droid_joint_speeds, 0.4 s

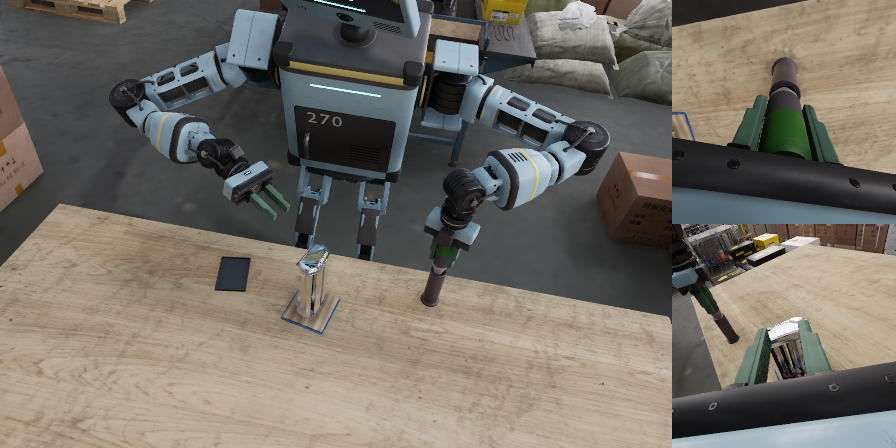R joints 65 64 -65 136 40 -17 -154, 419 -91 262, 48 84 -24, 87 -50 0, 30. L joints 105 69 -96 130 81 -82 -140, 366 299 156, 0 0 -100, 38 93 0, 36. Torso joints 452. Base. Camera 1243 134 1007, -73 -8 -67, -18 98 8

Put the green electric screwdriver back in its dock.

[0.00, 0.00, 0.00, 0.00, 0.00, 0.00, 0.00, 0.73, -0.03, 0.00, -0.01, -0.01, -0.03, 0.02, 0.00, 0.76, 0.000, 0.000, 0.000, 0.000]
